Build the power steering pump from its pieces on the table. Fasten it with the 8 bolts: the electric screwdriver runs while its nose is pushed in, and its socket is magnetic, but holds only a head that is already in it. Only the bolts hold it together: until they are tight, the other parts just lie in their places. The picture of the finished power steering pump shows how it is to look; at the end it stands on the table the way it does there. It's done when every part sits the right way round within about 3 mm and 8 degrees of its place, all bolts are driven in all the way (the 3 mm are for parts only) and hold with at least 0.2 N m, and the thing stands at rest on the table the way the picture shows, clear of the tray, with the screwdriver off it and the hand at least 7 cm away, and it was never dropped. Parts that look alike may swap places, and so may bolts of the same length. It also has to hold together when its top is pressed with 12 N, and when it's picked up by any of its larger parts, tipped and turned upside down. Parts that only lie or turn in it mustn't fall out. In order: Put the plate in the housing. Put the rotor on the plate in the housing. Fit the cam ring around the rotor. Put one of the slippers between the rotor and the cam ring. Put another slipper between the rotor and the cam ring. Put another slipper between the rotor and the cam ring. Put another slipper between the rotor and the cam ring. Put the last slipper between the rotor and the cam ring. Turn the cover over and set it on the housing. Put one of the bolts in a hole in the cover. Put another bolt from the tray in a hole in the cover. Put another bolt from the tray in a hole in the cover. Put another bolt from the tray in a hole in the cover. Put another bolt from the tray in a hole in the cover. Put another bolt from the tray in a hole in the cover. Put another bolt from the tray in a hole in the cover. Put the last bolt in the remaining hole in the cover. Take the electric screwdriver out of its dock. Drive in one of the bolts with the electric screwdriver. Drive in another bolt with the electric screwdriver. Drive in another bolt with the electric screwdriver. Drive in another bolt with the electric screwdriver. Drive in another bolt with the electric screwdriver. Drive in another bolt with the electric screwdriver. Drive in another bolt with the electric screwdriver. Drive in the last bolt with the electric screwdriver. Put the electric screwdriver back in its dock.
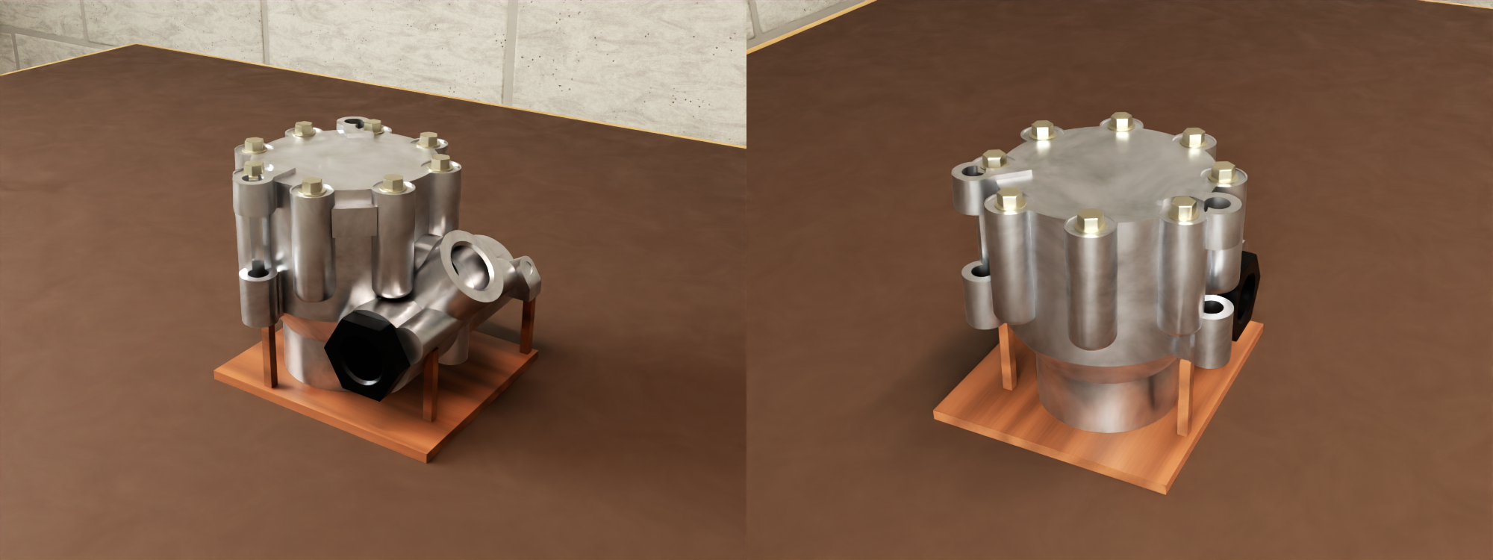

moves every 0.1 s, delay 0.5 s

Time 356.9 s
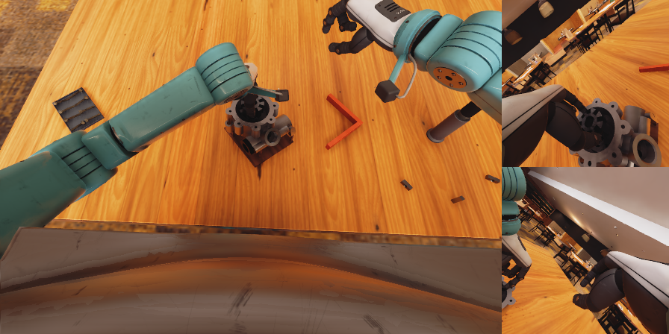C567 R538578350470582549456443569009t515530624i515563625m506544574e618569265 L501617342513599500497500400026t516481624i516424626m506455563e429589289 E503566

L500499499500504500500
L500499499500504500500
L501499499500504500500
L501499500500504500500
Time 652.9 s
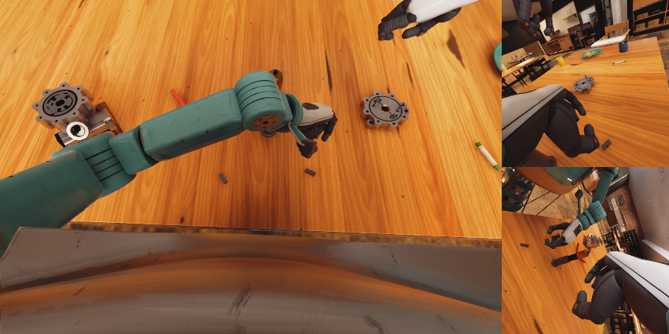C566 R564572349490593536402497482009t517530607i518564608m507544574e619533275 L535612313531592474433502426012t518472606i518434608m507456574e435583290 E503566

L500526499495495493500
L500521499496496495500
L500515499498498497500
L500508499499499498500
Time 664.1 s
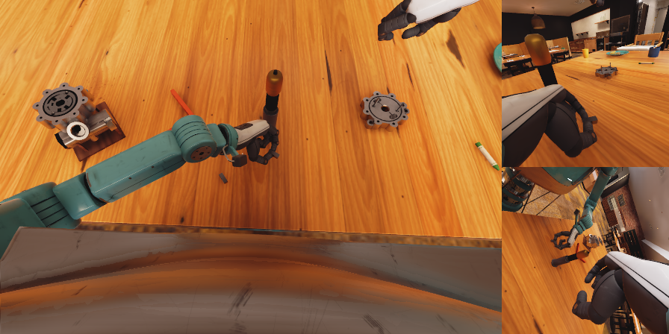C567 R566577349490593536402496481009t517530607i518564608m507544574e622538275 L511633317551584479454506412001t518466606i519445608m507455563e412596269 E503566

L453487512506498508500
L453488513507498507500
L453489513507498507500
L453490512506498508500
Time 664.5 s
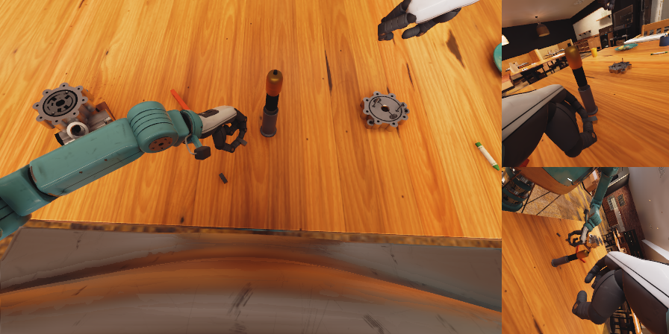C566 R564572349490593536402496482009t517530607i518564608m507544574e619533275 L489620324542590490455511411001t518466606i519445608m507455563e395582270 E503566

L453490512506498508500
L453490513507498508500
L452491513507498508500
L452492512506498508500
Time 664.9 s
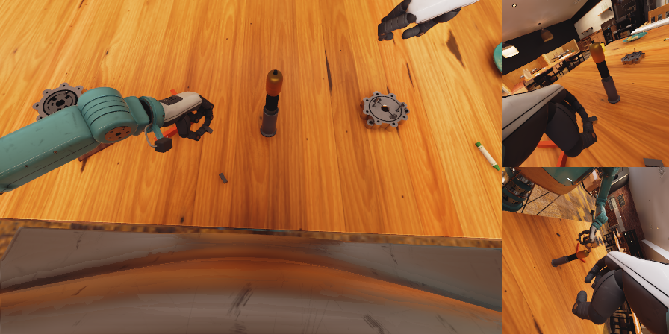C566 R564572350490593536402496482009t517530607i518564608m507544574e619533275 L469615329532595500456515412001t518466606i519445608m507455563e382571267 E503566

L452493512506498509500
L452493513506498509500
L452493513506498508500
L452494512507498508500
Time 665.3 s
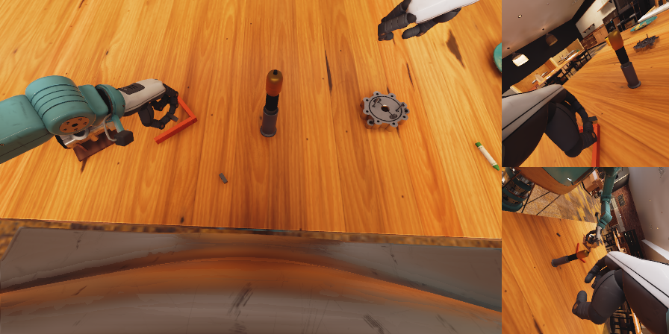C566 R564572350490593536402496482009t517530607i518564608m507544574e619533275 L449610335521597510456519412001t518466606i519445608m507455563e373560262 E503566

L451495511507498508500
L451496512506498509500
L452497513506498509500
L454499513506498508500
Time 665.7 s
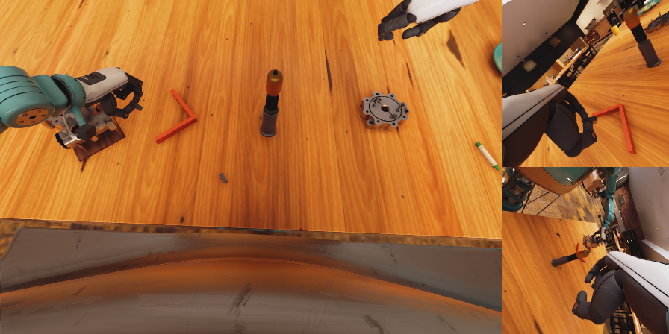C566 R564572350490593536402497482009t517530607i518564608m507544574e619533275 L428607341508598520456521413001t518466606i519445608m507455563e367549257 E503566

L455502512506498508500
L460505510505498507500
L467507508504498506500
L477508506503499504500
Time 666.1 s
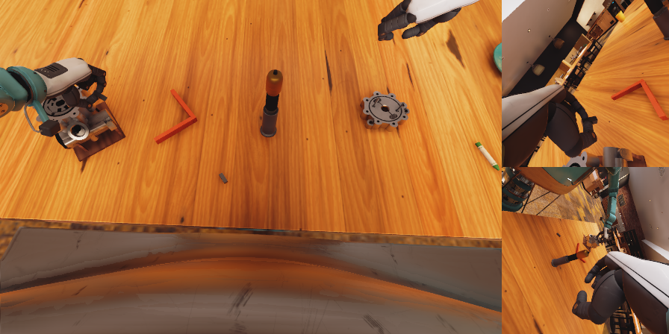C567 R566577349490593536402497481009t517530607i518564608m507544574e622538275 L409610344496596529456524413001t518466606i519445608m507455563e366546251 E503566

L486509504502499503500
L492508502
L497506501
hold
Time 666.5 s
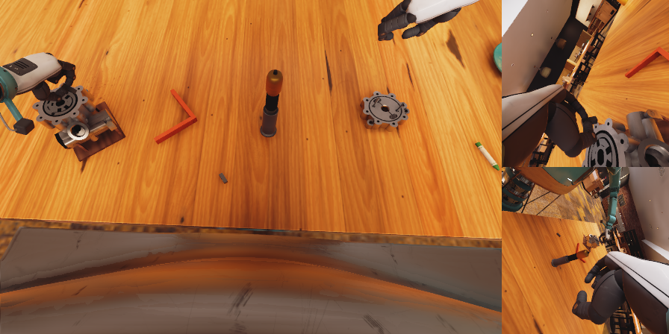C567 R566577349490593536402497481009t517530607i518564608m507544574e622538275 L390611350485592536456526414001t518466606i519445608m507455563e366543249 E503566

L500501500
hold
hold
hold
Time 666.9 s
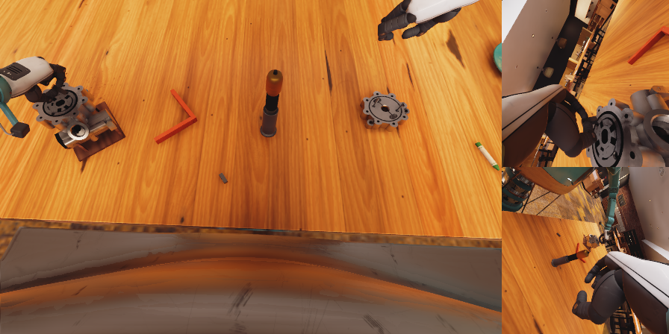C566 R564572350490593536402497482009t517530607i518564608m507544574e619533275 L381609353480590539455527415001t518466606i519445608m507455563e364540252 E503566

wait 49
L500501500
L499502500500501499500
L499503500
L499504500500501499500
L499504500
L498502500
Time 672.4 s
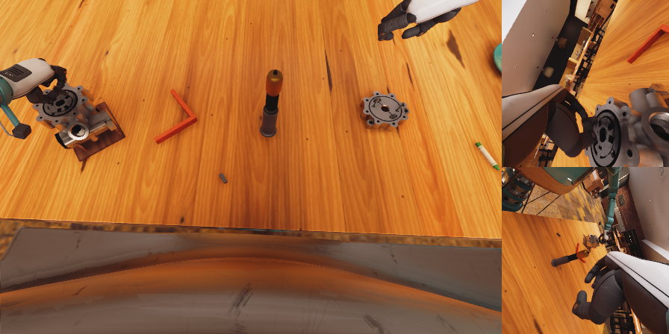C566 R564572350490593536402497482009t517530607i518564608m507544574e619533275 L381610353480590539455527415001t518466606i519445608m507455563e364541252 E503566

L498502500
L498501501
L499500501501500501500
hold
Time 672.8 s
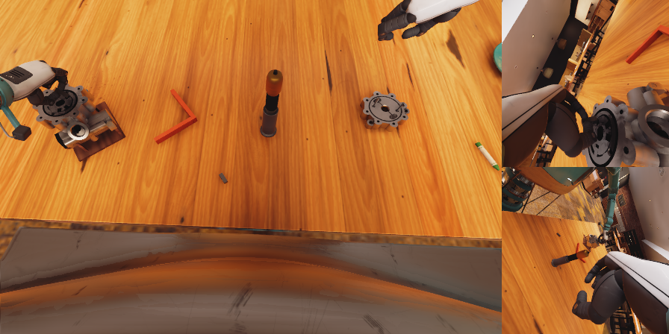C566 R564572350490593536402497482009t517530607i518564608m507544574e619533275 L381611353482590539454527415001t518466606i519445608m507455563e364541252 E503566

L501500499502501503500
L501500499504501506500
L502501498505500509500
L502500498507500511500
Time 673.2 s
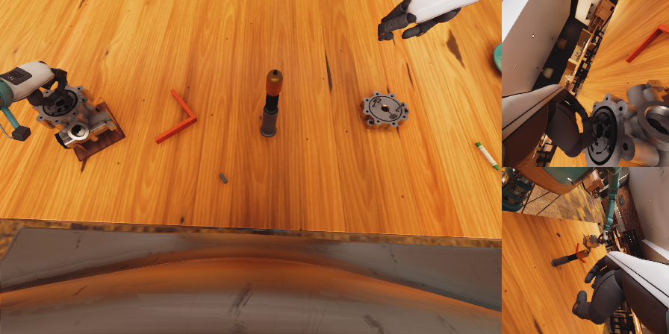C567 R566577349490593536402497481009t517530607i518564608m507544574e622538275 L381617352482590539455528415001t518466606i519445608m507455563e367547251 E503566

L502499498507501512500e502514490
L502500498506502512500
L502500499505503511500
L502501499504503511500
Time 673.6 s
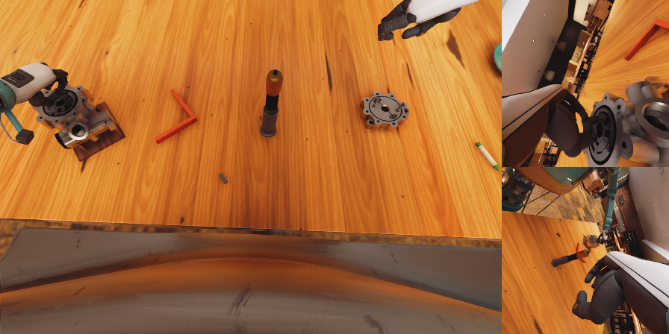C566 R564572350490593536402497482009t517530607i518564608m507544574e619533275 L380612353477587543452528417001t518466606i519445608m507455563e364543251 E503566

L502501500503501510500
L502501500502499508500
L502500500501497506500
L502500500500496506500i501504498
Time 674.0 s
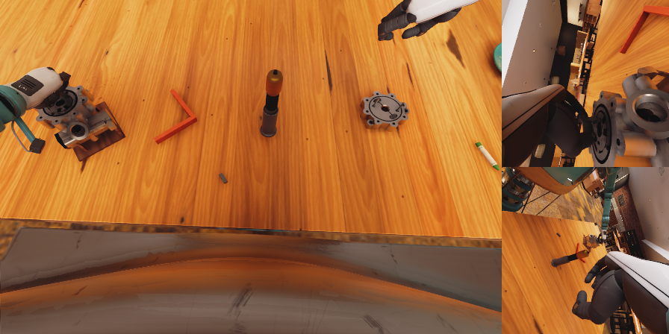C566 R564572350490593536402497482009t517530607i518564608m507544574e619533275 L380611353464578551446527420001t518466606i519445608m507455563e365548247 E503566

L502501500500496506500
L502502500499496505500
L501501501497498504500
L501501501495501503500
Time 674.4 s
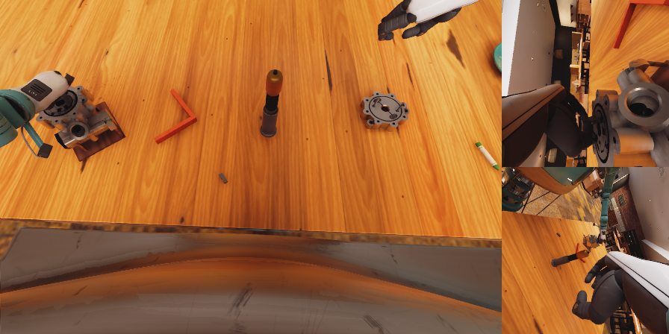C566 R564572350490593536402497482009t517530607i518564608m507544574e619533275 L381611353454570554442523422001t518466606i519445608m507455563e366553245 E503566

L501501501494502503500
L500500501495502502500
L500500500496502500500
hold
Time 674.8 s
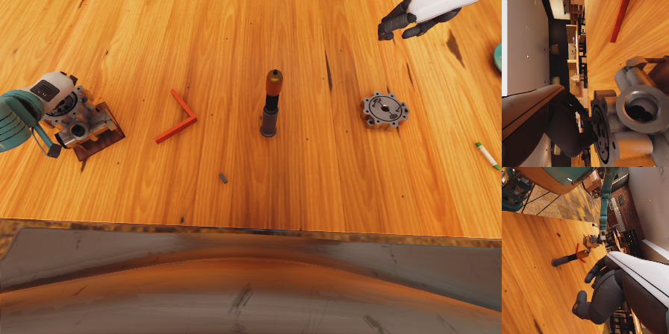C566 R564572349490593536402497482009t517530607i518564608m507544574e619533275 L381611353446567551445518418001t518466606i519445608m507455563e367556246 E503566

hold
hold
hold
hold
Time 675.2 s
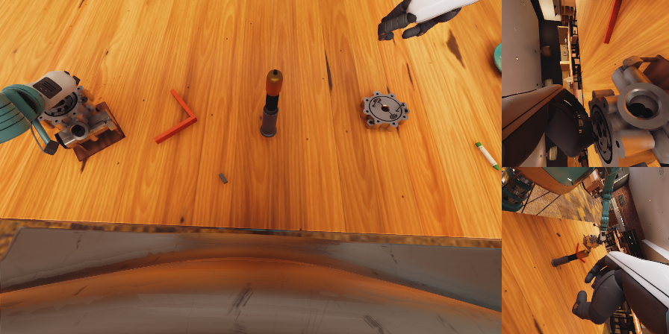C566 R564572349490593536402497482009t517530607i518564608m507544574e619533275 L381612353445569547443510419001t518466606i519445608m507455563e367553249 E503566

hold
hold
hold
hold
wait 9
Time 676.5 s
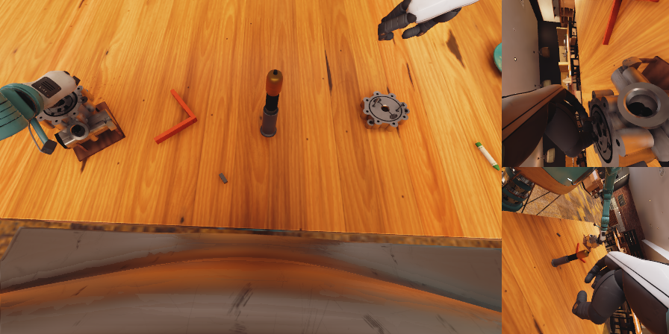C566 R564572349490593536402497482009t517530607i518564608m507544574e619533275 L381612353446570547442509419001t518466606i519445608m507455563e367552250 E503566

hold
hold
hold
hold
hold
hold
Lt501496499
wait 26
L500500501499501501500
L501501501498502502500
L501502501497502503500t500496498
L501504501496502503500
L500504501497502502500
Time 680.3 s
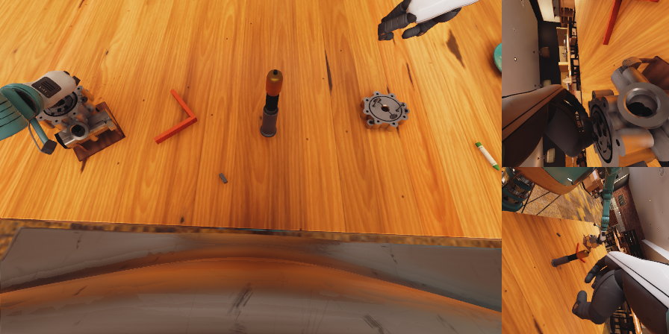C566 R564572349490593536402497482009t517530607i518564608m507544574e619533275 L381612353446570547442509419001t519466607i519445608m507455563e367552250 E503566

L500504500t500497498i500503498
Lt500499499i500501499
Lt500501500i500499500
Li500499500
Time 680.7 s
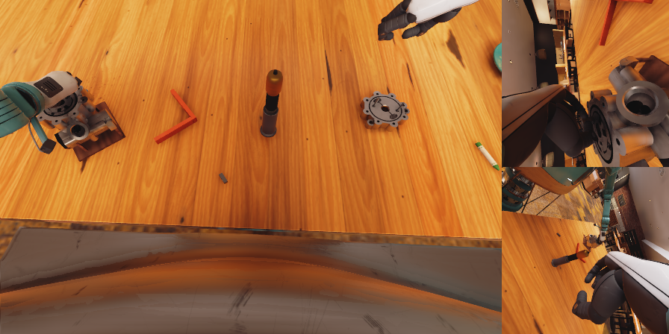C566 R564572349490593536402497482009t517530607i518564608m507544574e619533275 L381612353444569546440505420001t518466607i519445608m507455563e367552251 E503566

Lt500502501i500498500
Lt500503501i500498500
Lt500506501i500494500m500500501
Lt499504500i499493500m500501505
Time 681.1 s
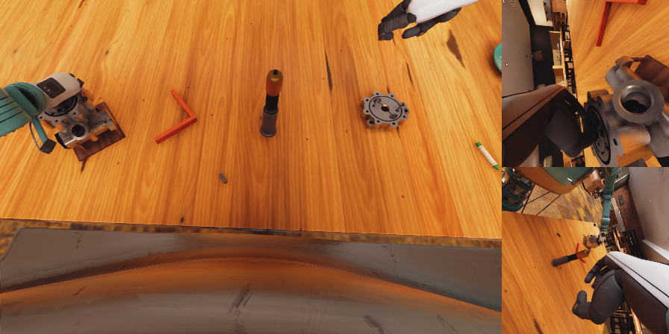C566 R564572349490593536402497482009t517530607i518564608m507544574e619533275 L382614353444570545439502421001t518466606i519444608m507455563e367552251 E503566

Lt499501499m500501506
Lm500500506
Lm499500506
Lm499500505
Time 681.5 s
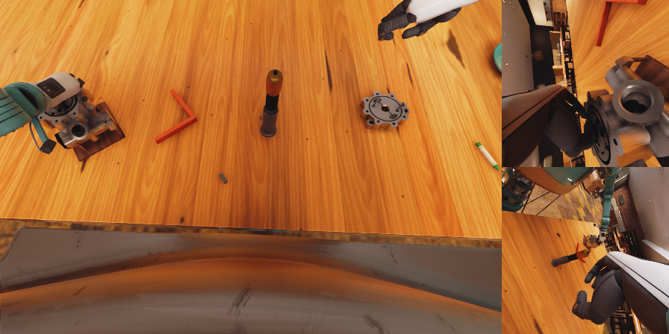C566 R564572349490593536402497482009t517530607i518564608m507544574e619533275 L382614353444570545439502421005t518468607i519442608m507455563e367552251 E503566

hold
Lm500500502
hold
hold
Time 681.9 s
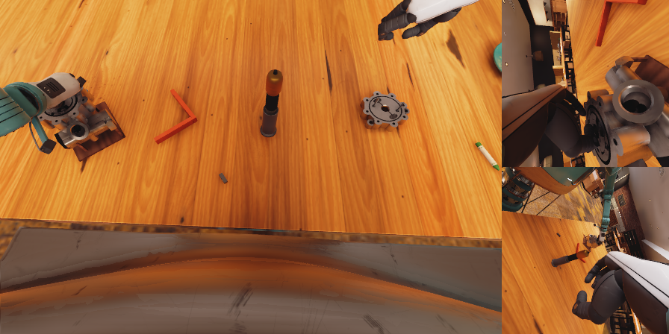C566 R564572349490593536402497482009t517530607i518564608m507544574e619533275 L382614353444570545439502421010t517471607i518435608m507456569e367552251 E503566

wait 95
L500498500
L500495500
L500491500
L500488500
L501487501
L500488501
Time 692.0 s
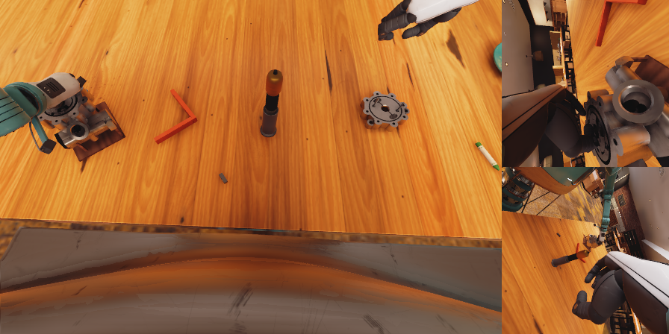C566 R564572349490593536402497482009t517530607i518564608m507544574e619533275 L382614353444570545439502421010t517471606i518435608m506456574e367552251 E503566

L500491500
L500494500
hold
hold
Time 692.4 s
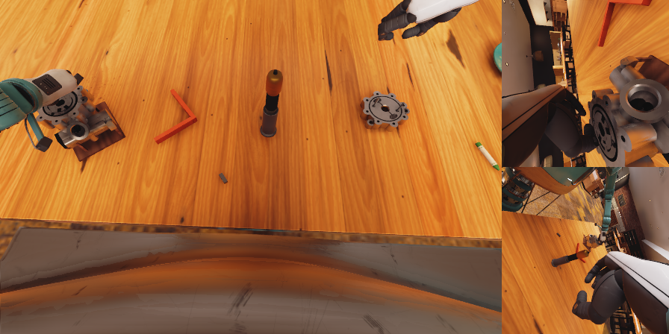C566 R564572349490593536402497482009t517530607i518564608m507544574e619533275 L382610353444570545439502421010t517471606i518435608m506456574e366550251 E503566

hold
hold
hold
hold
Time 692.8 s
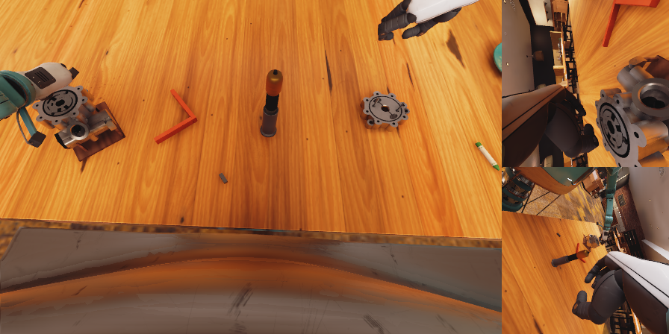C566 R564572349490593536402497482009t517530607i518564608m507544574e619533275 L382606353444570545439502421010t517471606i518435608m506456574e365547251 E503566

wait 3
B501504500
B504514500
B509528500
B513540500
B515549500
B517555500
B518559500
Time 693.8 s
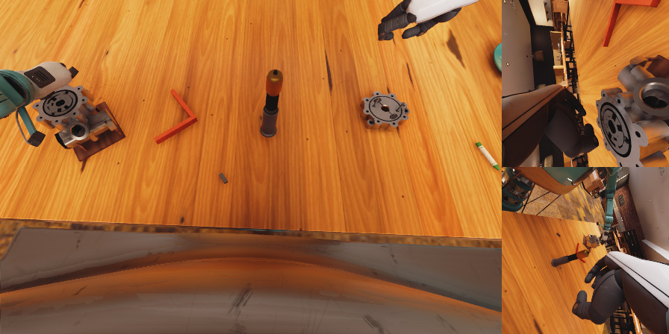C566 R564572350490593536402496482009t517530607i518564608m507544574e619533276 L381606353444569545439502421010t517471606i518435608m506456574e365547252 E503566

B518559500
B517556500
B515550500
B513542500
